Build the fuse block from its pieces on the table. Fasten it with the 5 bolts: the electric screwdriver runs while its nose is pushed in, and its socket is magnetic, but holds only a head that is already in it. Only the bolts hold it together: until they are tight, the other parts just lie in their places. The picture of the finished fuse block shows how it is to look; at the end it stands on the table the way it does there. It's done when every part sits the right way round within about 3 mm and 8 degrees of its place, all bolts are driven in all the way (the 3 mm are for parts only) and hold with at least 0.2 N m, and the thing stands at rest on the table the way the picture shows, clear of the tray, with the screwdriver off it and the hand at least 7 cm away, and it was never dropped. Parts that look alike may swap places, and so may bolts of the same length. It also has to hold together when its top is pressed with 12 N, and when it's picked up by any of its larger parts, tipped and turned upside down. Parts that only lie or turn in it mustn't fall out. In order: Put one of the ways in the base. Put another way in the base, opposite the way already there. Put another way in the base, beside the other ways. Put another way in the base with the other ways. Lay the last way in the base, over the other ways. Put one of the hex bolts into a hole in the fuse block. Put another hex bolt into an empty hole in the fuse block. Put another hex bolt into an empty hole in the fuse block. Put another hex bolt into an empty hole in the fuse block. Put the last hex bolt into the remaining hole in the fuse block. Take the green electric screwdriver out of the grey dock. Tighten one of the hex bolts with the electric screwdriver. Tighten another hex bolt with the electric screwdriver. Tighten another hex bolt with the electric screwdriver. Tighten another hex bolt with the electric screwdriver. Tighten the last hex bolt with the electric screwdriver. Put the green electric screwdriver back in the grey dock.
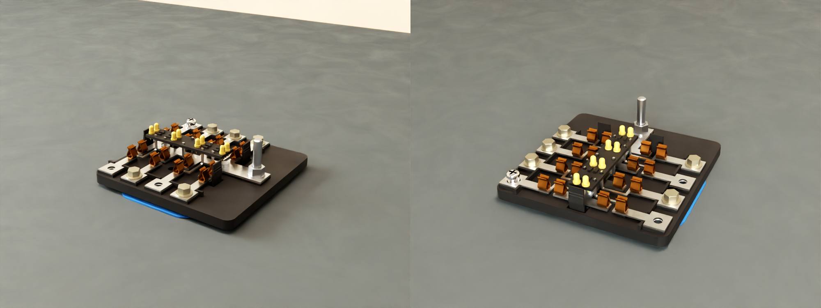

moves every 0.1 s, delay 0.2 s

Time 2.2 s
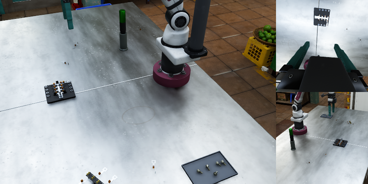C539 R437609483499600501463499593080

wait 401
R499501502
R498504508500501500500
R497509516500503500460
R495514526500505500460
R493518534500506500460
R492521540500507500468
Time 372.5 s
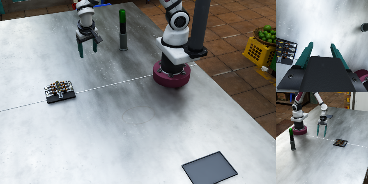C539 R447657511490594532584491553055

R530494541501517502500
R531495540501517502500
R531496540502517502500
R532497540502517502500
R530498540502516502500
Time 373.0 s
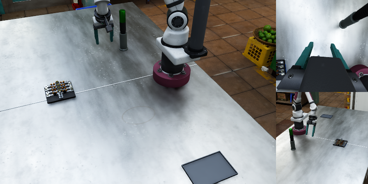C539 R464654532495594534597496526055

R527499540503515502500
R521500537503512501500
R514500532502508500500
R509499526502505500500
R504499519
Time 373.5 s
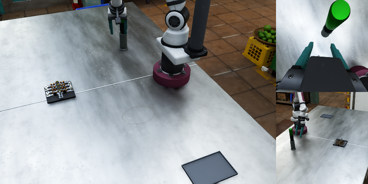C539 R479653553501593536600500499055

R501499512501501500500
hold
hold
hold
hold
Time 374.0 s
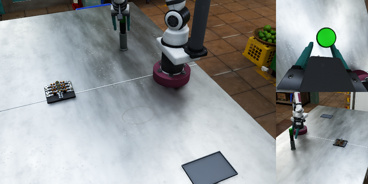C539 R481653561502593537600500494055

hold
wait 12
R501500503
R502500506
R502500511
R502499515
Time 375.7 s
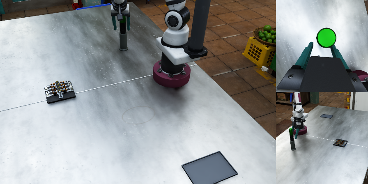C539 R482653562502593537600500495055

R502499514
R501499510
R500500506
R500500502
hold
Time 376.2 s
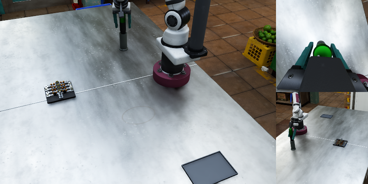C539 R483653568502593537600500494055

R500500500500500500460
R500500500500500500460
R500500500500500500460
R500500500500500500460
R500500500500500500468
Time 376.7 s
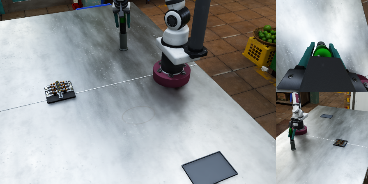C539 R483653568502593537600500494039

hold
hold
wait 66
R501498499
R500494499
R500487499
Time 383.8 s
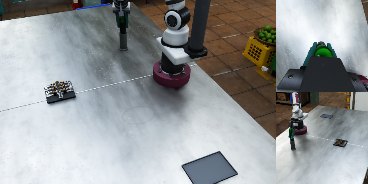C539 R482653568502593537600500495031

R499480499
R499474500
R500471501
R500470501
R500469500
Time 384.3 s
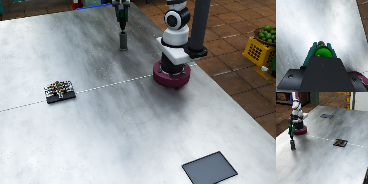C539 R482643568502593537600500495031

R499469499
R498470499
R494474495500499500500
R489480488501498499500
R482487479502496499500
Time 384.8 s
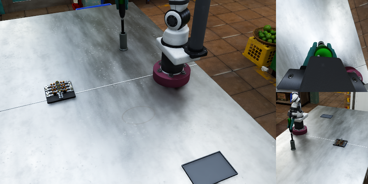C539 R482627567502593537600500495031

R477495470502495500500
R473500464501495500500
R470502461501494499500
R468503460502493500500
R468504460502493500500
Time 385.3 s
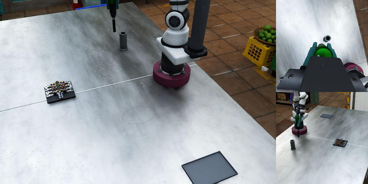C539 R470623553501591541600498502031

R469504460501494500500
R469505460501494500500
R469505460501493501500
R470506460501493501500
R470507460502494500500
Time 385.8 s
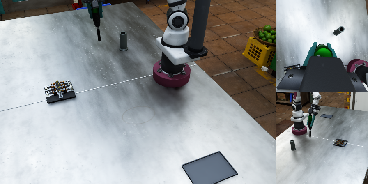C539 R453625532497589545599497513031

R468508461502494500500
R467509460502493501500
R467510460502493501500
R468511460502493501500
R468511461501494501500
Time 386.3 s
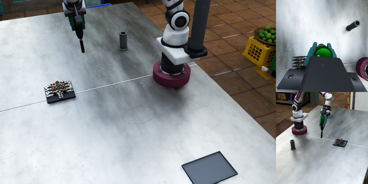C539 R436629511492587548597496524031

R469511461501494501500
R469512461502493501500
R469513460502493501500
R470514459502493501500
R471515461502493501500
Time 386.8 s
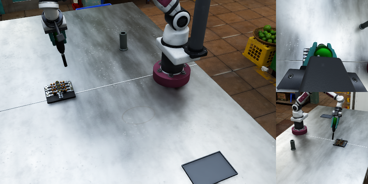C539 R419635491487585551594494534031

R471515464502494502500
R475515470501495502500
R481516477501496501500
R487514485501497501500
R493512492500498501500
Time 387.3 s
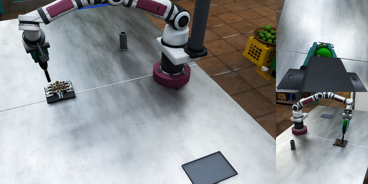C539 R405643473482583552590493543031

R497507498
R499502500
hold
hold
hold
hold
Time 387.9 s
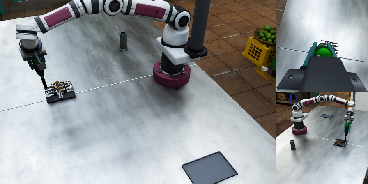C539 R403647470480583552589494545031

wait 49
R500500500500501500500
R500502500500502500500
R500502501500502500500
R500501501
R500501500
R500502499
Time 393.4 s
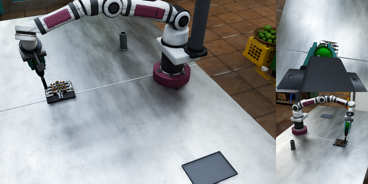C539 R403648470481583552590494542031

R500502499500497499500
R500501499501491498500
R500501500500487498500
R499500501500487497500
R499500501500487497500
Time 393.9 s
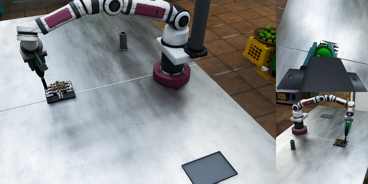C539 R403649469478583551586492550031

R499500500501486498500
R499500499501486497500
R499498498500487497500
R499498499500487497500
R499500499501486497500
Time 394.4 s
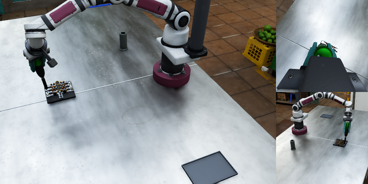C539 R402649469470584545570487570031

R499500498501486497500
R500499498500486497500
R500498499500490498500
R500500500
R500501500
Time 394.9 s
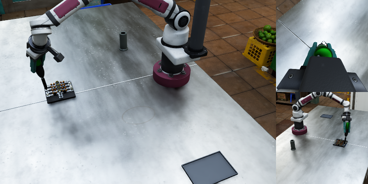C539 R402649469464586537550484585031

R500501500
hold
R500500501
hold
hold
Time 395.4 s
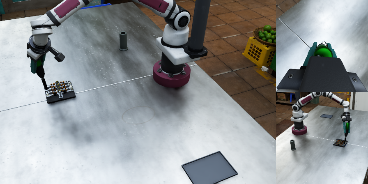C539 R402650469464586537548483586031

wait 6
R500499502500500499500
R500499503499500499500
R500499503498500499500
R500499503498500499500
R500500504497500499500
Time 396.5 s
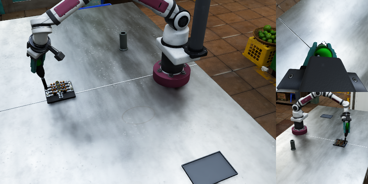C539 R401650469464586535548485586031

R500500504497500500500
R500500504497500499500
R500500504497500499500
R500500504497500499500
R500500504497500499500
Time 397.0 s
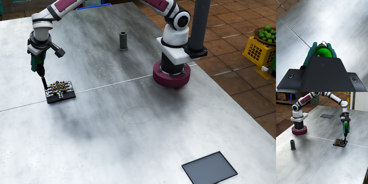C539 R401649471465589530548490587031

R500500504497500499500
R500500504497500499500
R500500504497501499500
R499500503497501499500
R499500503497500499500
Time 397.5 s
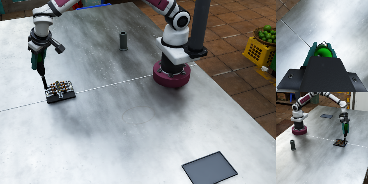C539 R401649473465591524548495588031

R499500503497500499500
R499500503498500499500
R500501502498500499500
R500502502
R500503501
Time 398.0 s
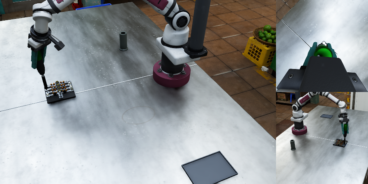C539 R400649475467592519548499588031

R500504500
R501504500
hold
hold
hold
